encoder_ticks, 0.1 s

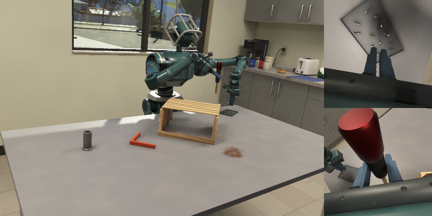R joints 74 33 -52 120 -116 68 29, 476 6 299, 54 68 -49, 78 -62 0, 29. L joints 114 63 -124 122 -87 74 -53, 376 268 69, 0 0 -100, -95 33 0, 8. Torso joints 289. Base. Camera 1801 -1319 589, -79 54 -28, 54 84 8
2895,2427,1454,3411,723,2821,2373,29,3349,2760,636,3441,1059,2886,1448,8,289,0,0,2048

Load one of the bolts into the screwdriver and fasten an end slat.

2890,2429,1452,3413,719,2817,2373,0,3315,2782,646,3445,1026,2888,1533,9,292,0,0,2048
